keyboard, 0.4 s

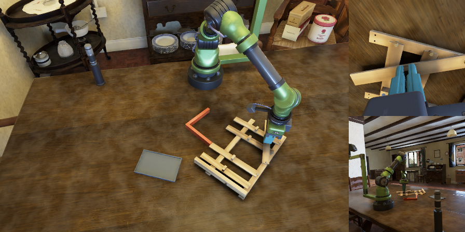R 312 711 515, 2 100 7, -28 7 -96, 7. Camera 1508, -3 74 67, 100 4 0

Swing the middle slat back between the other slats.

> x6
